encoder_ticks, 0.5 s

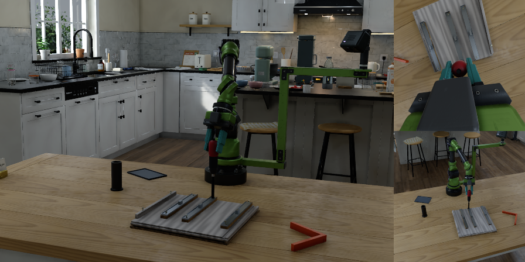R joints -10 -11 5 130 -28 46 25, 338 45 964, 42 -9 -90, -21 -98 0, 34. Camera 1947 514 1327, -93 -31 -18, -31 95 2
1938,1925,2099,3522,1727,2566,2334,34

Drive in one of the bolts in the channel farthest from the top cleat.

1936,1911,2095,3502,1731,2604,2306,0
